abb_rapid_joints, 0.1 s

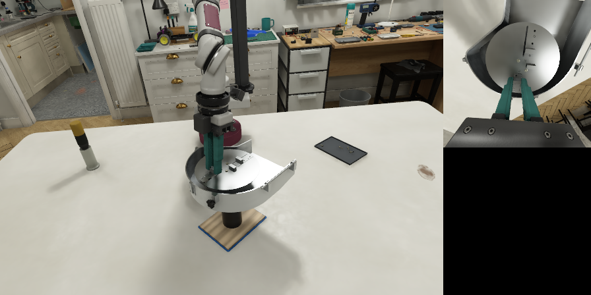R joints -3 30 84 -26 72 33, 467 0 211, 10 -9 -99, 73 68 1, 17. Camera 993 50 613, -83 -4 -56, 1 100 -9
MoveAbsJ [-2.9,29.8,83.6,-26.4,72.3,32.8], vmax, fine, tool0;
g_MoveTo 16.6;

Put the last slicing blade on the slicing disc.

MoveAbsJ [-3.1,30.0,84.0,-26.3,71.7,33.4], vmax, fine, tool0;
g_MoveTo 0.0;
